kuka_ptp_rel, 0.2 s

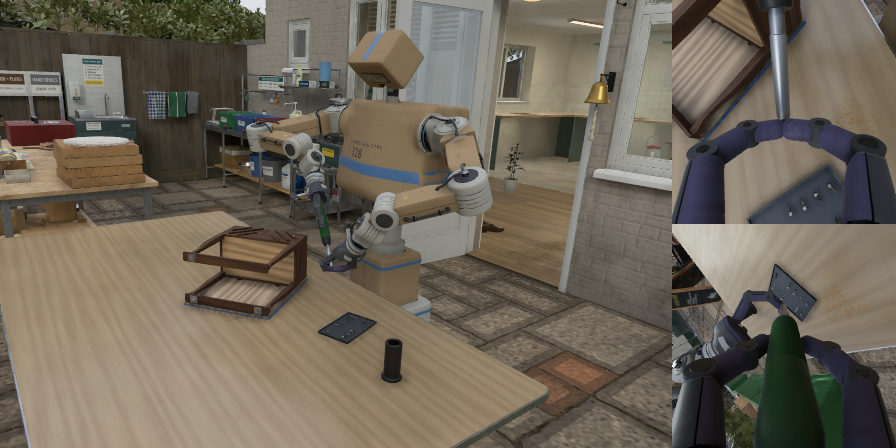R joints 79 20 -95 126 -44 -36 -49, 303 52 227, 24 68 -69, -60 -45 -65, 23, tips 0 -19 145, 0 20 146. L joints 62 53 -89 105 -40 10 120, 337 150 125, 0 -71 -71, -97 18 -18, 0, tips 0 6 130, 0 -6 131. Torso joints 553. Base. Camera 1124 1257 654, -56 -78 -28, -82 57 4

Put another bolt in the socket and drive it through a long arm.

R: PTP_REL {A1 0.31, A2 -0.34, A3 -0.20, A4 0.21, A5 -0.40, A6 -0.44, A7 -0.74}
R: GRIP(7.5)
L: PTP_REL {A1 0.16, A2 -0.12, A3 0.09, A4 0.02, A5 -0.15, A6 -0.02, A7 0.21}
L: SET_thumb({thumb_x 0.0, thumb_y 3.0, thumb_z 1.0})
L: SET_index({index_x 0.0, index_y -3.0, index_z 2.0})
